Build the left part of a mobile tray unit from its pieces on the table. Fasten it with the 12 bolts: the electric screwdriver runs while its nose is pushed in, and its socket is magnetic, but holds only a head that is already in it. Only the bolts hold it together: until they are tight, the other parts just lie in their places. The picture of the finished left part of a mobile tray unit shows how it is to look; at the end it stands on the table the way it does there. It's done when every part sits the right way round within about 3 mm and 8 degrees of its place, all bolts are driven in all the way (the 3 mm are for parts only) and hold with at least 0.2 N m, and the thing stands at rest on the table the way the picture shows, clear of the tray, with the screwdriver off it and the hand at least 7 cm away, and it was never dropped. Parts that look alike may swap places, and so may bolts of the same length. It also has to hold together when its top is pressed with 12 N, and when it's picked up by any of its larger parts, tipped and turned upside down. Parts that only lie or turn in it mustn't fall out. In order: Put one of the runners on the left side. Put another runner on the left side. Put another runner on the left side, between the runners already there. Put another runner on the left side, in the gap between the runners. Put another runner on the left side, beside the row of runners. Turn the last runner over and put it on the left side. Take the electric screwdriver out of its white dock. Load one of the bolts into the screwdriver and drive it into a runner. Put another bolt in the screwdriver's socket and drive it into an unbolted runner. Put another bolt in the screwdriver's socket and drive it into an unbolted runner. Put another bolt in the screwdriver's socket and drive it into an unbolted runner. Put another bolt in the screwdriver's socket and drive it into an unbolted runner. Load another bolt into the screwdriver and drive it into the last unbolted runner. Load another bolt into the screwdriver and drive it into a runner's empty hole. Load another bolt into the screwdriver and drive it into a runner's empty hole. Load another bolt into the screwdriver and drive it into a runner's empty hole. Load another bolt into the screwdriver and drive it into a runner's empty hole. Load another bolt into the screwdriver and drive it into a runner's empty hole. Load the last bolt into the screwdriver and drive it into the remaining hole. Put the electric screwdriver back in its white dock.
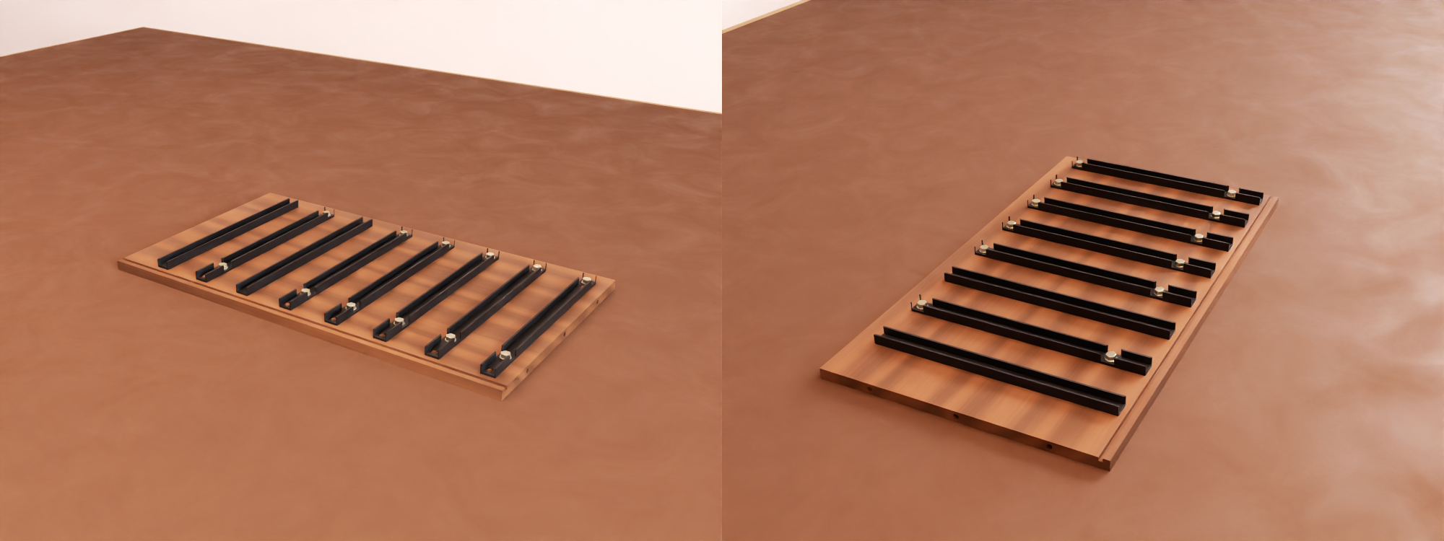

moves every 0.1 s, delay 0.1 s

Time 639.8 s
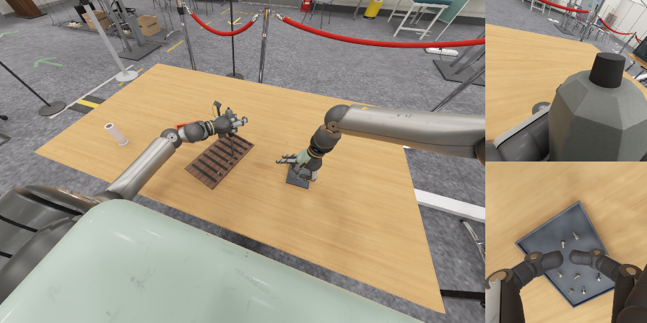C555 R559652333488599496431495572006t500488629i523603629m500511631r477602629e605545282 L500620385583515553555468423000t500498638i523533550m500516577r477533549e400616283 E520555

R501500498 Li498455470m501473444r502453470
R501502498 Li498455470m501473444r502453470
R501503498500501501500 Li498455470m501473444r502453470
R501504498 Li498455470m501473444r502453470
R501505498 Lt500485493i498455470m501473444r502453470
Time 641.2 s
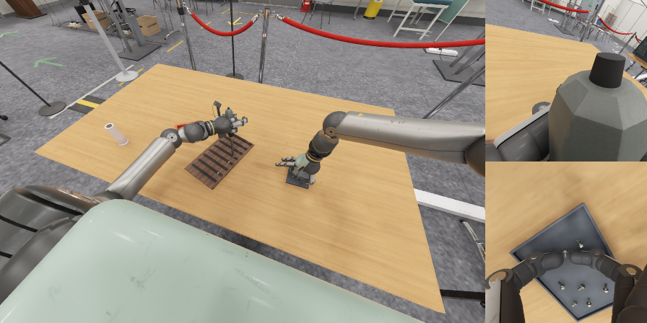C555 R559658332488599495432495573006t500488628i523603629m500511631r477602629e605549282 L500619385583515553555468423000t500498638i523533550m500516577r477533549e400616283 E520555

R501499499 Li498455470m501473444r502453470
Li498455470m501473444r502453470
Rt500499501 Li498455470m501473444r502453470
Li498455470m501473444r502453470
Li498455470m501473444r502453470
Li498455470m501473444r502453470
Li498455470m501473444r502453470
Li498455470m501473444r502453470
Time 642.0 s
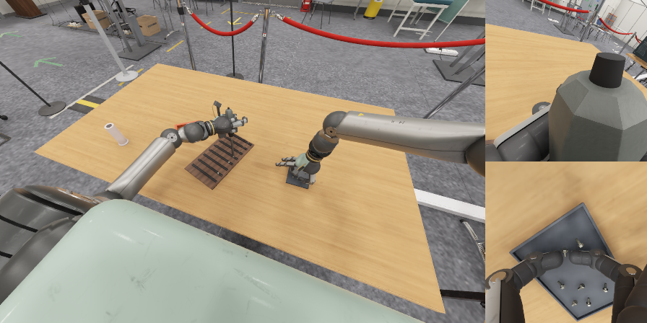C555 R559657332488599496432495573006t500487629i523603629m500511631r477602629e605549282 L500620385583515553555468423000t500498638i523533550m500516577r477533549e400616283 E520555

Li498455470m501473444r502453470
Li498455470m501473444r502453470
Lt500484492i498455470m501473444r502453470
Li498455470m501473444r502453470
Li498455470m501473444r502453470
Rt500499501 Li498455470m501473444r502453470
Li498455470m501473444r502453470
Li498455470m501473444r502453470
Li498455470m501473444r502453470
Li498455470m501473444r502453470
Li498455470m501473444r502453470
Li498455470m501473444r502453470
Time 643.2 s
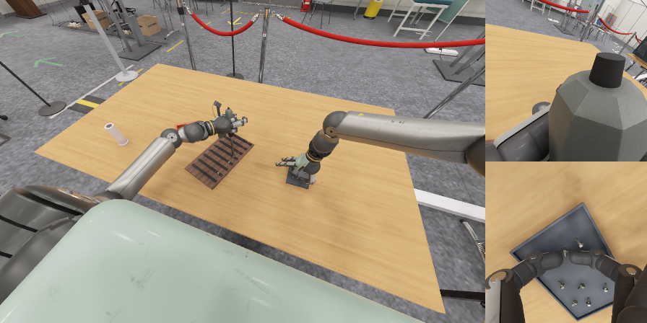C555 R559657332488599496432495573006t500487629i523603629m500511631r477602629e605549282 L500620385583515553555468423000t500498638i523533550m500516577r477533549e400616283 E520555

Li498455470m501473444r502453470
Li498455470m501473444r502453470
Li498455470m501473444r502453470
Li498455470m501473444r502453470
Li498455470m501473444r502453470
Li498455470m501473444r502453470
Li498455470m501473444r502453470
Li498455470m501473444r502453470
Li498455470m501473444r502453470
Li498455470m501473444r502453470
Li498455470m501473444r502453470
Li498455470m501473444r502453470
Li498455470m501473444r502453470
Li498455470m501473444r502453470
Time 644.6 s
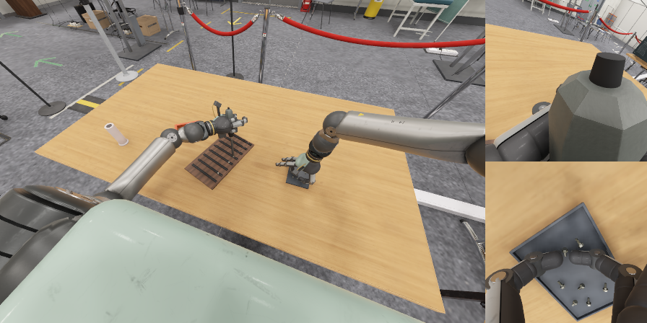C555 R559657332488599496432495573006t500487629i523603629m500511631r477602629e605549282 L500620385583515553555468423000t500498638i523533550m500516577r477533549e400616283 E520555

Li498455470m501473444r502453470
Li498455470m501473444r502453470
Li498455470m501473444r502453470
Li498455470m501473444r502453470
Li498455470m501473444r502453470
Li498455470m501473444r502453470
Li498455470m501473444r502453470
Li498455470m501473444r502453470
Li498455470m501473444r502453470
Li498455470m501473444r502453470
Li498455470m501473444r502453470
Li498455470m501473444r502453470
Li498455470m501473444r502453470
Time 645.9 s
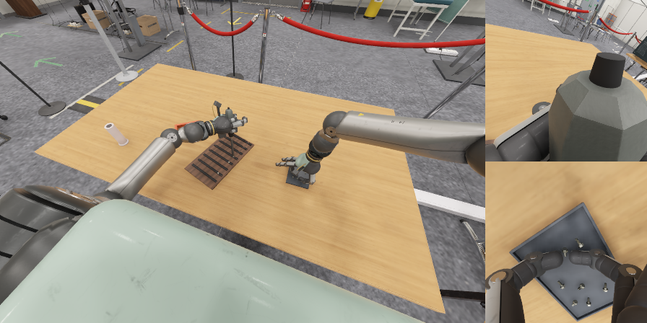C555 R559657332488599496432495573006t500487629i523603629m500511631r477602629e605549282 L500620385583515553555468423000t500498638i523533550m500516577r477533549e400616283 E520555

Li498455470m501473444r502453470
Li498455470m501473444r502453470
Li498455470m501473444r502453470
Li498455470m501473444r502453470
Li498455470m501473444r502453470
Li498455470m501473444r502453470
Li498455470m501473444r502453470
Li498455470m501473444r502453470
Li498455470m501473444r502453470
Li498455470m501473444r502453470
Li498455470m501473444r502453470
Li498455470m501473444r502453470
Li498455470m501473444r502453470
Li498455470m501473444r502453470
Li498455470m501473444r502453470
Li498455470m501473444r502453470
Li498455470m501473444r502453470
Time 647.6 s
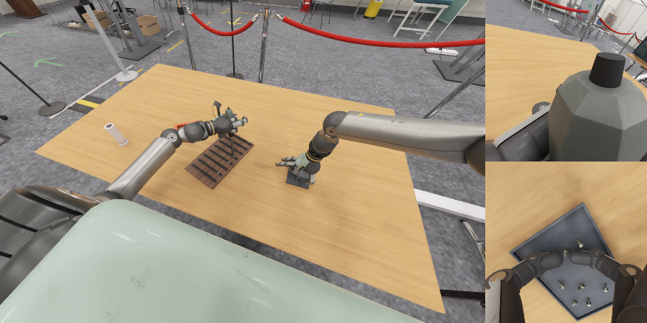C555 R559657332488599496432495573006t500487629i523603629m500511631r477602629e605549282 L500620385583515553555468423000t500498638i523533550m500516577r477533549e400616283 E520555

Lt500484491i498455470m501473444r502453470
Li498455470m501473444r502453470
Li498455470m501473444r502453470
Li498455470m501473444r502453470
Lt500485493i498455470m501473444r502453470
Li498455470m501473444r502453470
Rt500498501 Li498455470m501473444r502453470
Li498455470m501473444r502453470
Lt500485493i498455470m501473444r502453470
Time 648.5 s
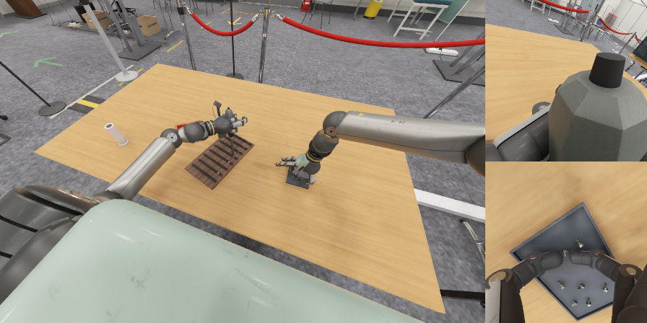C555 R559657332488599496432495573006t500487629i523603629m500511631r477602629e605549282 L500620385583515553555468423000t500497637i523533550m500516577r477533549e400616283 E520555

Rt500499501 Li498455470m501473444r502453470
Li498455470m501473444r502453470
Li498455470m501473444r502453470
Li498455470m501473444r502453470
Li498455470m501473444r502453470
Li498455470m501473444r502453470
Lt500485493i498455470m501473444r502453470
Li498455470m501473444r502453470
Li498455470m501473444r502453470
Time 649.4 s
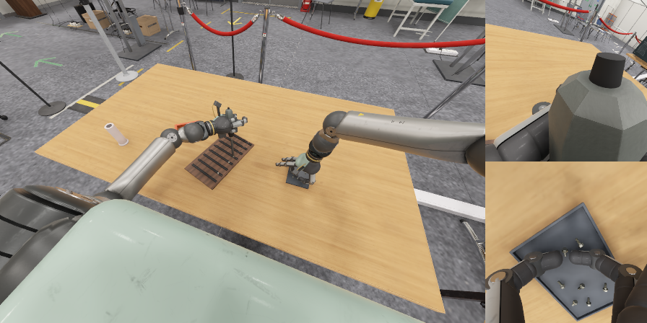C555 R559657332488599496432495573006t500487629i523603629m500511631r477602629e605549282 L500620385583515553555468423000t500498638i523533550m500516577r477533549e400616283 E520555

Li498455470m501473444r502453470
Rt500500501 Li498455470m501473444r502453470
Li498455470m501473444r502453470
Li498455470m501473444r502453470
Li498455470m501473444r502453470
Li498455470m501473444r502453470
Li498455470m501473444r502453470
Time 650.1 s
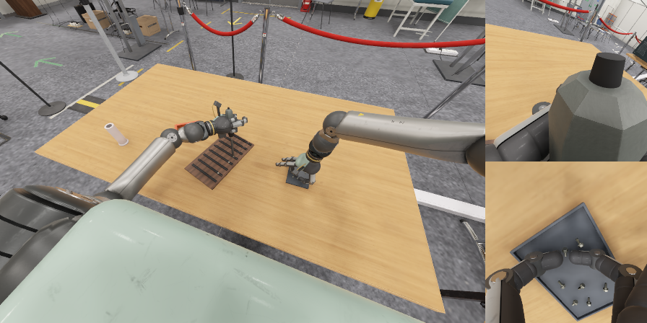C555 R559657332488599496432495573006t500487629i523603629m500511631r477602629e605549282 L500620385583515553555468423000t500498638i523533550m500516577r477533549e400616283 E520555

Rt500499500 Li498455470m501473444r502453470
Li498455470m501473444r502453470
Li498455470m501473444r502453470
Li498455470m501473444r502453470
Li498455470m501473444r502453470
Li498455470m501473444r502453470
Li498455470m501473444r502453470
Rt500500501 Li498455470m501473444r502453470
Li498455470m501473444r502453470
Li498455470m501473444r502453470
Li498455470m501473444r502453470
Li498455470m501473444r502453470
Li498455470m501473444r502453470
Li498455470m502473444r502453470
Li498455470m502473444r502453470
Li498455470m502473444r502453470
Li498455470m502473444r502453470
Li498455470m502473444r502453470
Li498455470m502473444r502453470
Rt500500499 Li498455470m502473444r502453470
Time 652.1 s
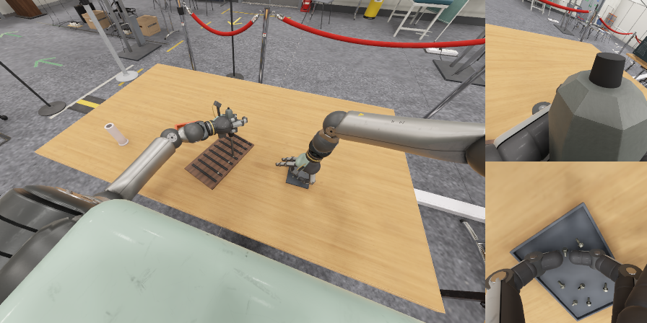C555 R559657332488599496432495573006t500487629i523603629m500511631r477602629e605549282 L500620385583515553555468423000t500498638i523533550m500516577r477533549e400616283 E520555

Rt500500499 L501499499i498455470m502473444r502453470
Rt500501500 L502500499i498455470m502473444r502453470
Rt500500501 L502501499i498455470m502473444r502453470
L501502499t500484492i498455470m502473444r502453470
